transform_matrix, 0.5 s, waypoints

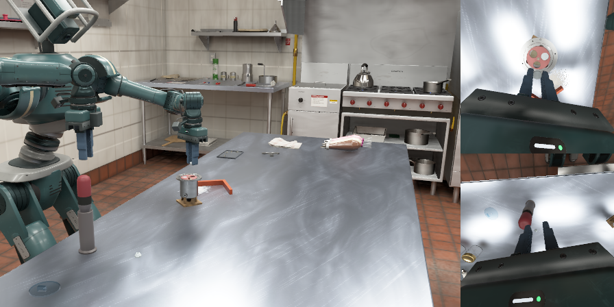R 358 -278 260, 0 0 -100, -17 99 0, 23. L 480 149 151, 0 -1 -100, -88 47 0, 17. Base. Camera 1097 -1270 553, -31 92 -24, 95 32 1
right matrix: -0.985 -0.171 -0.001 0.358 -0.171 0.985 -0.004 -0.278 0.002 -0.003 -1.000 0.260; gripper: 0.023
left matrix: -0.467 -0.884 -0.003 0.480 -0.884 0.467 -0.007 0.149 0.008 0.000 -1.000 0.151; gripper: 0.017
base: 0.000 0.000 0.000

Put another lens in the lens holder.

right matrix: -0.928 -0.369 0.058 0.428 -0.362 0.927 0.100 -0.284 -0.091 0.072 -0.993 0.258; gripper: 0.031
left matrix: -0.459 -0.888 -0.002 0.481 -0.888 0.459 -0.007 0.150 0.008 -0.001 -1.000 0.122; gripper: 0.012
